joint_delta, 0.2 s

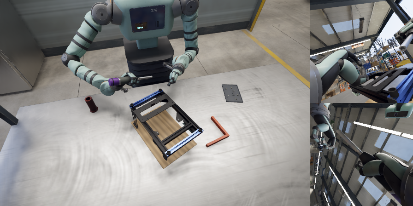R joints 24 54 -44 108 25 51 -40, 469 -125 254, 83 55 6, -34 41 85, 0, tips 30 55 86, 16 28 63, 4 27 62. L joints 6 14 -29 121 -14 -22 57, 462 26 202, 66 -59 -46, -58 -3 -81, 5, tips 15 -27 91, 15 -52 91, 5 -36 62. Torso joints 254. Base. Camera 993 -133 744, -63 10 -77, 20 98 -4

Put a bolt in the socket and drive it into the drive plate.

R500502501502504495501500t497509494i502508478m499513486 L433480537564526391517499t500500500i500500500m499500500 B500500500
